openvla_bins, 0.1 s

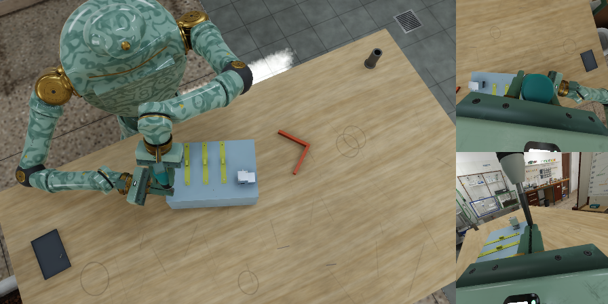R -181 123 1180, 98 17 -4, -18 93 -31, 2. L -173 75 1020, -3 72 69, -100 -7 4, 33. Base. Camera 1384, 0 -32 -95

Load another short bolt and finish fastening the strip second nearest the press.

128 128 129 128 128 128 22 128 128 128 128 128 128 1 128 128 128
